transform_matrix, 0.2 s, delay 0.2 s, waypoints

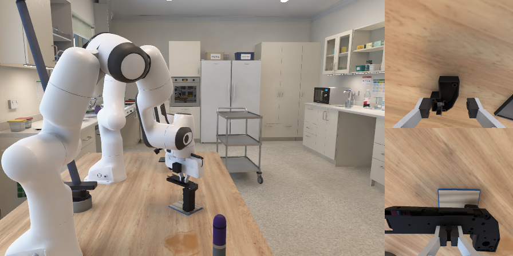R 443 6 118, 0 8 -100, 69 -72 -6, 6. L 376 511 54, 0 0 -100, -32 95 0, 52. Camera 425 -1118 524, 5 99 -16, 100 -5 0
right matrix: 0.726 0.687 0.000 0.443 0.685 -0.724 0.080 0.006 0.055 -0.058 -0.997 0.118; gripper: 0.006
left matrix: -0.948 -0.318 -0.002 0.376 -0.318 0.948 -0.002 0.511 0.002 -0.001 -1.000 0.054; gripper: 0.052

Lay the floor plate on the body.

right matrix: 0.726 0.688 0.017 0.442 0.686 -0.725 0.058 0.006 0.052 -0.030 -0.998 0.115; gripper: 0.003
left matrix: -0.951 -0.310 -0.003 0.376 -0.310 0.951 -0.004 0.511 0.004 -0.003 -1.000 0.054
